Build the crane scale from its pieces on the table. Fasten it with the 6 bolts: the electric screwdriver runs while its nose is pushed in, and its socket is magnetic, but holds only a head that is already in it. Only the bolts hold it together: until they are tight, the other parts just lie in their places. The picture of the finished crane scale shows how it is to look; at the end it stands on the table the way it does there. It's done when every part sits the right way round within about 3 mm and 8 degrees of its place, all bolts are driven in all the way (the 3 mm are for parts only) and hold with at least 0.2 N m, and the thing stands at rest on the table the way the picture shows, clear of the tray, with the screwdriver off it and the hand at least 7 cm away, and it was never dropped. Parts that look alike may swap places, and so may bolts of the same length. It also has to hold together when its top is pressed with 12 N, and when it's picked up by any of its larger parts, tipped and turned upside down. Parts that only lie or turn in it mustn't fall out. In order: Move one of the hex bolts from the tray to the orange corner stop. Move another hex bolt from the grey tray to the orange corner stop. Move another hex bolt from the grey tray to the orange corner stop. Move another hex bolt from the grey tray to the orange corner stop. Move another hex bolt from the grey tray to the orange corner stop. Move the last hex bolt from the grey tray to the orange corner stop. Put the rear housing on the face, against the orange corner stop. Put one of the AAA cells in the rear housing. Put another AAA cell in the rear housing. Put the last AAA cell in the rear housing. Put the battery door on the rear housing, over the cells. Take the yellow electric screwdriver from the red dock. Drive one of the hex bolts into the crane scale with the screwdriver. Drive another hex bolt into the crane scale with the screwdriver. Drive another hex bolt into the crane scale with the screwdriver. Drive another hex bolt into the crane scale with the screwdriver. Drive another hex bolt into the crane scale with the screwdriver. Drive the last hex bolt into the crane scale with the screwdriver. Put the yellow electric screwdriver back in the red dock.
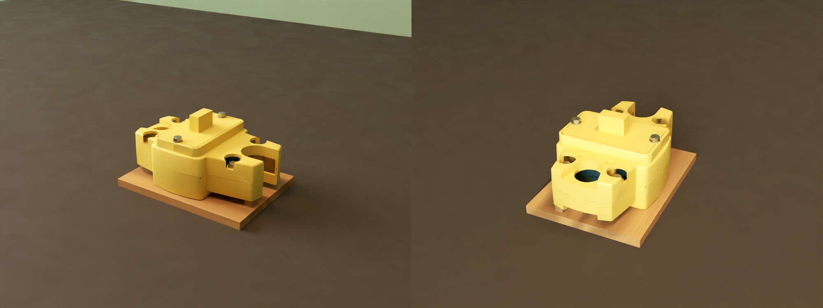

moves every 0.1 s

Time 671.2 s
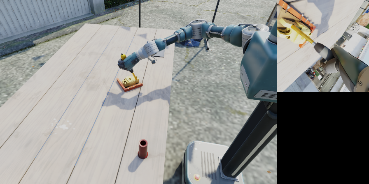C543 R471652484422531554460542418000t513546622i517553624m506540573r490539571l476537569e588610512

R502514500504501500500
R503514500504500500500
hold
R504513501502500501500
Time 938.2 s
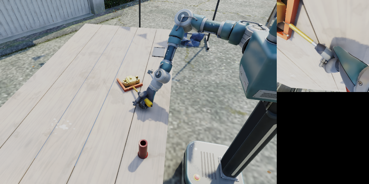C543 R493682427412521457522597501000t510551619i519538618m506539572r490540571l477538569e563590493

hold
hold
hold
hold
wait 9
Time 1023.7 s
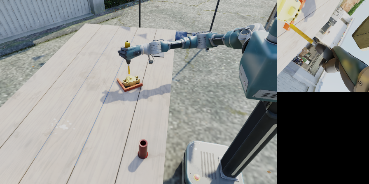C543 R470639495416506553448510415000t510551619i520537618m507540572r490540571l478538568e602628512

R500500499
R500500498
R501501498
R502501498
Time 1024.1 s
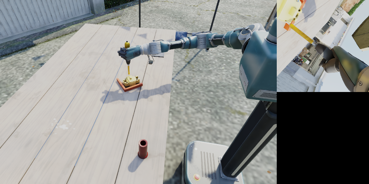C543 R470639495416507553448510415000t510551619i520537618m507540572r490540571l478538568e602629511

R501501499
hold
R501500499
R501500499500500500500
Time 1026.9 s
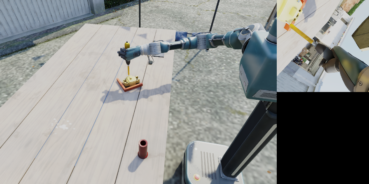C543 R470640495415506553448510415000t510551619i520537618m507540572r490540571l478538568e602630511

R501502499
hold
hold
hold
hold
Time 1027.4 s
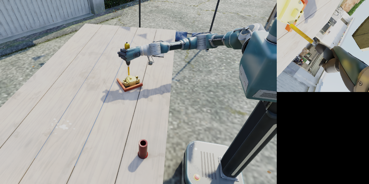C543 R470641495416507553448510415000t510551619i520537618m507540572r490540571l478538568e602630511

hold
hold
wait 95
R500501499
R500503499
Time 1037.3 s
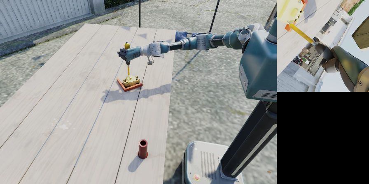C543 R469641495415506553448510415000t510551619i520537618m507540572r490540571l478538568e602630511

R501504499
R502503499
R502504498
R502506499
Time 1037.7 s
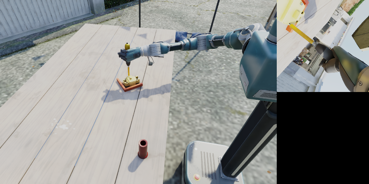C543 R470642495415506553448510415000t510551619i520537618m507540572r490540571l478538568e602631510

R501507498
R501507498
R501508498
R501509499
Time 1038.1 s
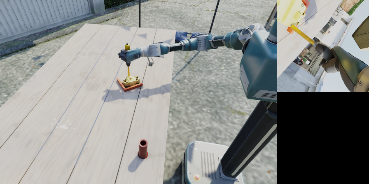C543 R470643495415507553448509415000t510551619i520537618m507540572r490540571l478538568e602631510

R501508499
R501509498
R500509498
R500510498
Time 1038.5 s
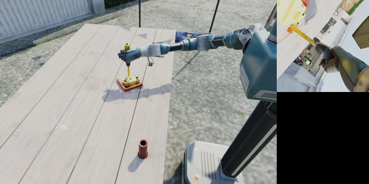C543 R470643495416508553448509415000t510551619i520537618m507540572r490540571l477538568e602631510

hold
R501510499
R501511499
R501511498
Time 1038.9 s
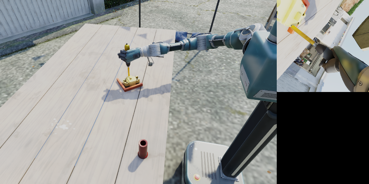C543 R469644496416508553448509415000t510551619i520537618m507540572r490540571l477538568e602631510

R501511498
hold
R501511498
R501511498
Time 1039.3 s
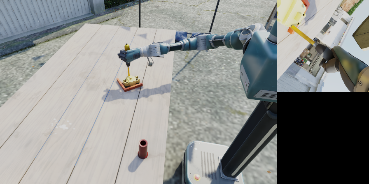C543 R469644496416509553448509415000t510551619i520537618m507540572r490540571l477538568e601631510

R501511499
hold
R501511498
hold
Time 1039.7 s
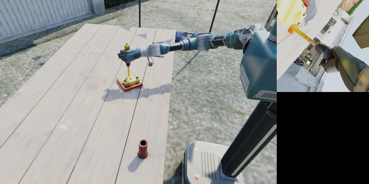C543 R469644496416509553448509415000t510551619i520537618m507540572r490540571l477538568e601631510

hold
hold
hold
hold
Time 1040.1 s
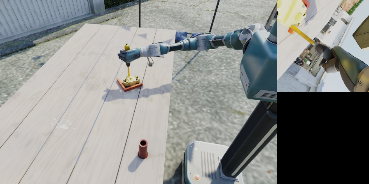C543 R469644496416509553448509415000t510551619i520537618m507540572r490540571l477538568e601631510

hold
hold
hold
hold
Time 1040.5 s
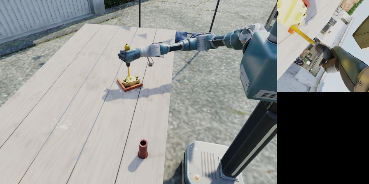C543 R469644496416509553448509415000t510551619i520537618m507540572r490540571l477538568e602631510

hold
hold
hold
hold
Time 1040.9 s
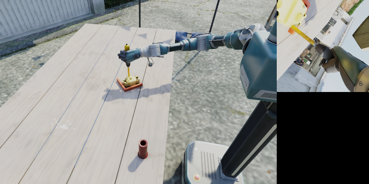C543 R469644496416509553448509415000t510551619i520537618m507540572r490540571l477538568e602631510

hold
hold
hold
hold
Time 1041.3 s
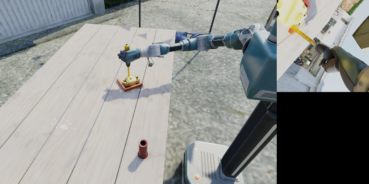C543 R469645496416508553448509415000t510551619i520537618m507540572r490540571l477538568e602631510

hold
hold
hold
hold
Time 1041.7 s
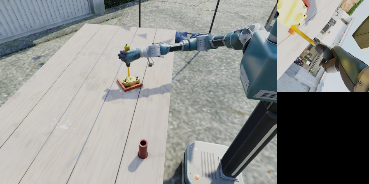C543 R469645495415508553448509415000t510551619i520537618m507540572r490540571l477538568e602631510

hold
Rm500500497
hold
hold
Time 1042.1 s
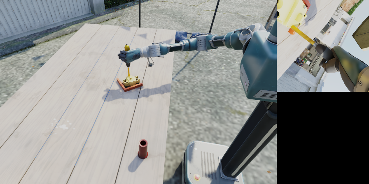C543 R469645496416508553448509415000t510551619i520537618m506540573r490540571l477538568e602631510

hold
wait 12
R500507497503500501500
R500505494506500501500
R499504487511500500500
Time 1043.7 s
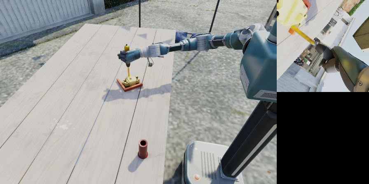C543 R469644495416508553448511415000t510551619i520537618m506540573r490540571l477538568e601631510

R499503481515500500500
R498504477518500499500
R498505476519500499500
R498506476519500499500
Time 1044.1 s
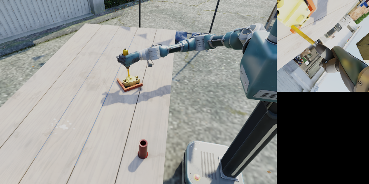C543 R468644487416499554449530420000t510551619i520537618m506540573r490540571l477538568e597630508

R499508477519500499500
R499509479517500499500
R499509482515500499500
R499508487511500499500
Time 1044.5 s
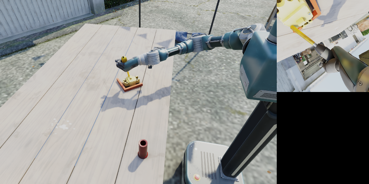C543 R467645479415489552450549429000t510551619i520537618m506540573r490540571l477538568e593630506

R500507490507500500500
R501505495504500501500
hold
hold
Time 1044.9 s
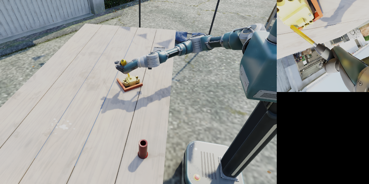C543 R467645477415486551450555433000t510551619i520537618m506540573r490540571l477538568e591631505

R501504500
hold
hold
R502502500
R502501500
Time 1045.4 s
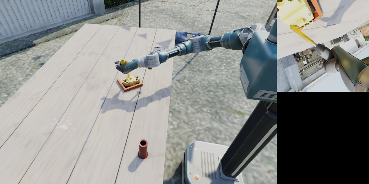C543 R467645476415486551450555433000t510551619i520537618m506540573r490540571l477538568e591631505

R501499500
R501498499
R501497499
R501496498
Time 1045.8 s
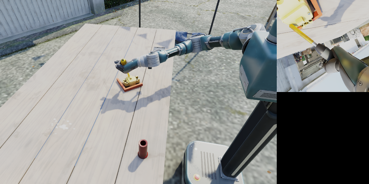C543 R467645476415486551450555433000t510551619i520537618m506540573r490540571l478538568e591630505

R500493498499499501500
R500490498498499501500
R500489499497500501500
R501492500497500500500
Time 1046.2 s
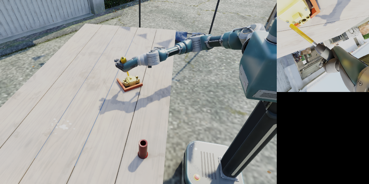C543 R466642476415486551450552431000t510551619i520537618m506540573r490540571l478538568e591630505

R501495500
hold
hold
hold
R501499498
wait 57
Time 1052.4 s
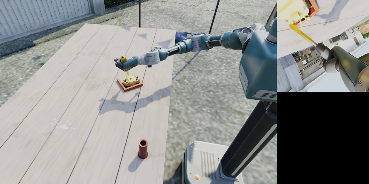C543 R466641476415487551450552430000t510551619i520537618m506540573r490540571l478538568e591629506

R501496498
R501492498
R501485498
R503479496500499499500
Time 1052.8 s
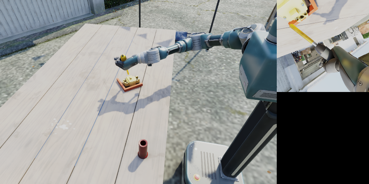C543 R467637476415487551450552430000t510551619i520537618m506540573r490540571l478538568e591628506

R506477487498496499500
R509479476497493498500
R511484462496489497500
R511486451495485496500
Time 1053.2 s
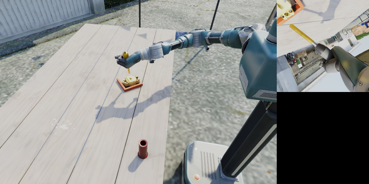C543 R470630465409491541460550423000t510551619i520537618m506540573r490540571l478538568e590623509

R511490446494483496500
R511490446494483496500
R513492447494483496500
R515492448494482496500
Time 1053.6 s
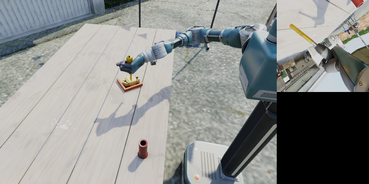C543 R474627443402498520482545412000t510551619i520537618m506540573r490540571l478538568e586618508

R516493446494482496500
R517494445494482496500
R516495444494482495500
R514495446494482495500
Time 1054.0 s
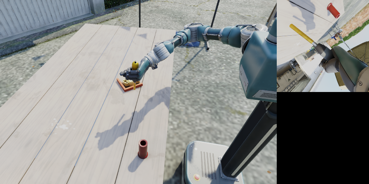C543 R480626420400504495506537407000t510551619i520537618m506540573r490540571l478538568e581613506

R513495448494483496500
R514497448494483496500
R515497447494482496500
R515496446494482496500
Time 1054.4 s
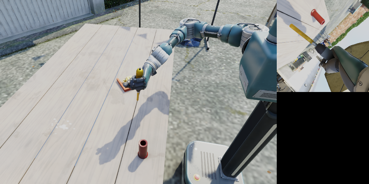C543 R485625399405506471530529409000t510551619i520537618m506540573r490540571l478538568e572604501

R512496447494482496500
R511498448495482495500
R511499448495482495500
R514500447495482495500
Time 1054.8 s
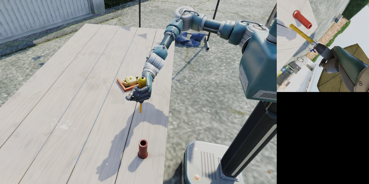C543 R490624377415508448553519417000t510551619i520537618m506540572r490540571l478538568e560585489

R514501449495482496500
R513500454495484497500
R509500465496488497500
R506499477498492498500
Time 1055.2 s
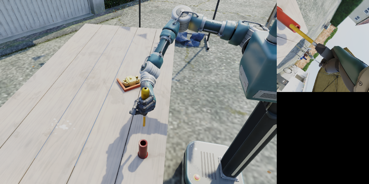C543 R494625360427507432569511428000t510551619i520537618m506540572r490540571l478538568e553580473

R503499489
hold
hold
hold
hold
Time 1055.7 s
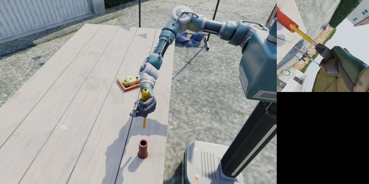C543 R495624358429507430570511429000t510551619i520537618m506540572r490540571l478538568e552579470

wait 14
R501499495
R500498490
R500498482
R499498475
